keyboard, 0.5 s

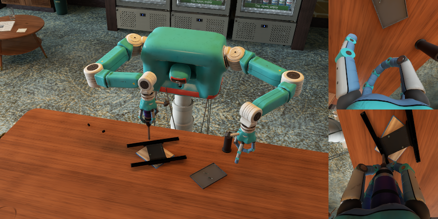R -66 985 1289, 1 100 -1, -85 0 -53, 22, tips 0 -16 122, 18 0 122, 0 20 122, -18 0 122. L 359 1016 1105, 0 100 0, -84 0 54, 0, tips 0 3 110, 75 0 122, 0 -4 110, -76 0 121. Base. Camera 1156, 0 58 81, 100 -1 0

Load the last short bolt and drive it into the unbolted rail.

R> a1 f14 w1 x15
